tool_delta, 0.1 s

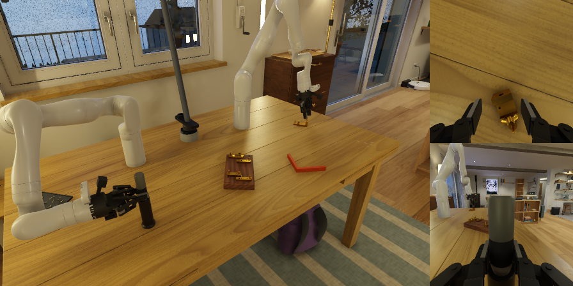R -259 550 682, 91 0 42, 42 -1 -91, 31. L 521 612 1454, 18 97 -13, -59 0 -81, 57. Camera 687, -1 48 88, 100 3 0

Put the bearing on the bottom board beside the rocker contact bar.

R500500500500500500490 L501501502502491489500
